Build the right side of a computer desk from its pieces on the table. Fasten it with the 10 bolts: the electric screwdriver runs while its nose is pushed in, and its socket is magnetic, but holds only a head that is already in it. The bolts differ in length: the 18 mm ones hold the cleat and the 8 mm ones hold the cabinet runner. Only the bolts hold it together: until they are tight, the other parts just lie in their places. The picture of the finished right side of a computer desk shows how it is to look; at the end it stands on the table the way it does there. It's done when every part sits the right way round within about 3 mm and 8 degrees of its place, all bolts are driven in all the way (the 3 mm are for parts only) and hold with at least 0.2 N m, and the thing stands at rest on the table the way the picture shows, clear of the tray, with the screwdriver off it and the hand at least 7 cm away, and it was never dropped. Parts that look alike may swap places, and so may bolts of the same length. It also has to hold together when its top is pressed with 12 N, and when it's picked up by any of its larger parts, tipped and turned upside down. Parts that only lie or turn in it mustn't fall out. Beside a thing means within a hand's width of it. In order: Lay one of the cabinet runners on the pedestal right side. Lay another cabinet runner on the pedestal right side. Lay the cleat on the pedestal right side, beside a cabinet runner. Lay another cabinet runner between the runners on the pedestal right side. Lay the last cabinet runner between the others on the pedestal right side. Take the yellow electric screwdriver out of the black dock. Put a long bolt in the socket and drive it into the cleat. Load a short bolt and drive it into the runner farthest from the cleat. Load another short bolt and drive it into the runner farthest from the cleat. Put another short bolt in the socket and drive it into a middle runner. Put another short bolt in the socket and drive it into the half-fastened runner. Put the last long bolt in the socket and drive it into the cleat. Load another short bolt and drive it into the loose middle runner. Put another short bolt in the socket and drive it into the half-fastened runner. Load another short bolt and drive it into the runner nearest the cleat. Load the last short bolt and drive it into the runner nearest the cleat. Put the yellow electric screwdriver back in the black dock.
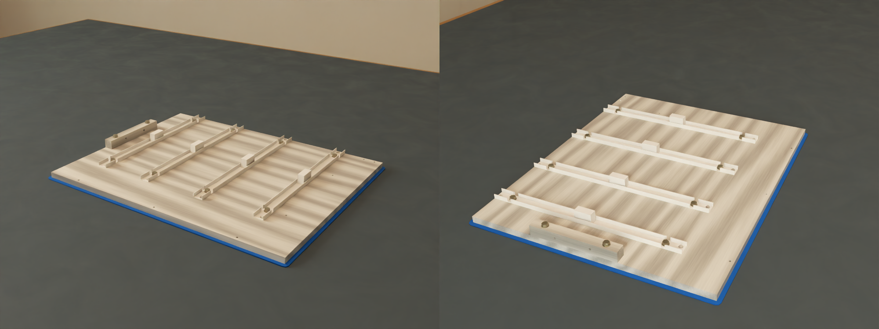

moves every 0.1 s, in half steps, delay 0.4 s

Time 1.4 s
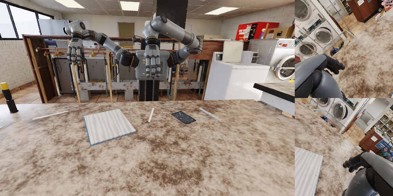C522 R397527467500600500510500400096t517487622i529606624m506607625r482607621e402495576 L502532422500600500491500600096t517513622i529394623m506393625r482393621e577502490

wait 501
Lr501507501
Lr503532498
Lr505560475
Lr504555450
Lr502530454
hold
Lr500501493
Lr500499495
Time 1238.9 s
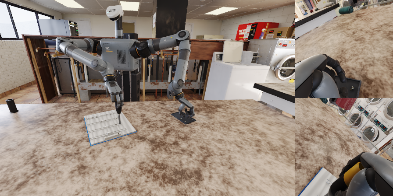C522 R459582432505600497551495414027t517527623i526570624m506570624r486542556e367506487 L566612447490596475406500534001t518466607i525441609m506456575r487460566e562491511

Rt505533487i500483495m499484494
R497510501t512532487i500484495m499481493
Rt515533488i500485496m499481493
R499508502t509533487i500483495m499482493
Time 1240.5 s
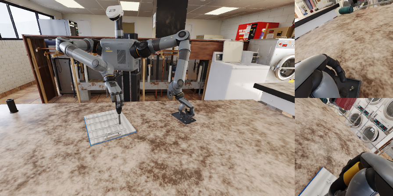C522 R459582432505600497551495414027t518527623i526571624m506569624r486542556e367506487 L566612447490596475406500534001t518466607i525441609m506456575r487460566e562491511

Ri500482495m499484494
Ri500482495m499484494
Ri500482495m499484494
Ri500482495m499484494
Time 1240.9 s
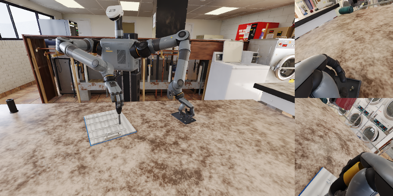C522 R459582432505600497551495414027t518527623i526571624m506569624r486542556e367506487 L566612447490596475406500534001t518466607i525441609m506456575r487460566e562491511

Ri500482495m499484494
Ri500482495m499484494
Ri500482495m499484494
Ri500482495m499484494
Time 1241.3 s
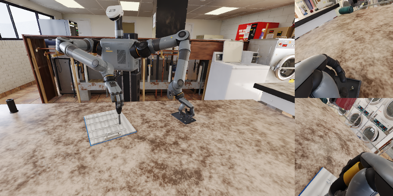C522 R459582432505600497551495414027t518527623i526571624m506569624r486542556e367506487 L566612447490596475406500534001t518466607i525441609m506456575r487460566e562491511

Ri500482495m499484494
Ri500482495m499484494
Ri500482495m499484494
Ri500482495m499484494
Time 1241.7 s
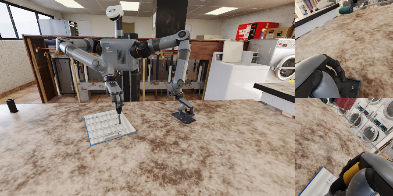C522 R459582432505600497551495414027t518527623i526571624m506569624r486542556e367506487 L566612447490596475406500534001t518466607i525441609m506456575r487460566e562491511

Ri500482495m499484494
Ri500482495m499484494
Ri500482495m499484494
Rt503533487i500482495m499484494
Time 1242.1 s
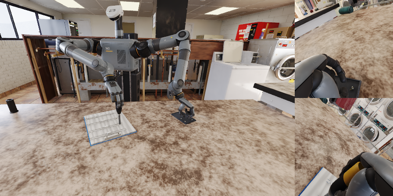C522 R459582432505600497551495414027t518527623i526571624m506569624r486542556e367506487 L566612447490596475406500534001t518466607i525441609m506456575r487460566e562491511

Ri500482495m499484494
Ri500482495m499484494
Ri500483495m499484494
Ri500483495m499484494
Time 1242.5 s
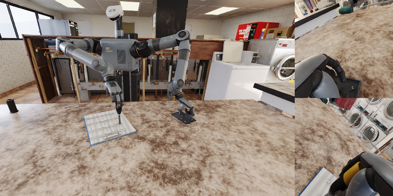C522 R459582432505600497551495414027t518527623i526571624m506569624r486542556e367506487 L566612447490596475406500534001t518466607i525441609m506456575r487460566e562491511

Ri500483495m499484493
Ri500483495m499484493
Ri500483495m499484493
Ri500483495m499484494
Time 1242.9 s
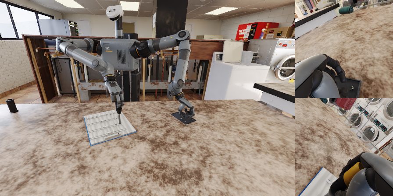C522 R459582432505600497551495414027t517527623i526571624m506570624r486542556e367506487 L566612447490596475406500534001t518466607i525441609m506456575r487460566e562491511

Ri500483495m499483494
Ri500483495m499483494
Ri500483495m499483494
R499498502i500483495m499483493 L500506496
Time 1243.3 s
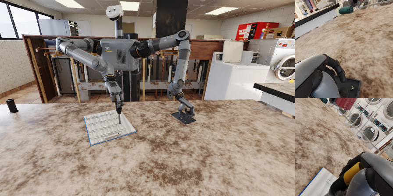C522 R459582432505600497551495414027t517527623i526571624m506570623r486542556e367506487 L566612447490596475406500534001t518466607i525441609m506456575r487460566e562491511

R499488502i500483495m499483493 L499514493500502500500
R500476500i500483495m499483493 L500518491500504500500
R501464498t505533487i500483495m499483494 L500518491
R500462500i500483495m499483494 L499514497
